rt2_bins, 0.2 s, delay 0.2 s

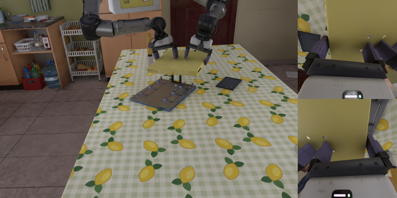R 485 33 174, 17 18 -97, -64 -72 -25, 94. L 588 150 183, -17 -18 -97, -64 -73 25, 94. Base. Camera 1611 -396 571, -85 24 -47, 30 95 -6

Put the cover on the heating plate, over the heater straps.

0 128 128 128 128 128 128 0 128 128 128 128 128 128 0 128 128 115
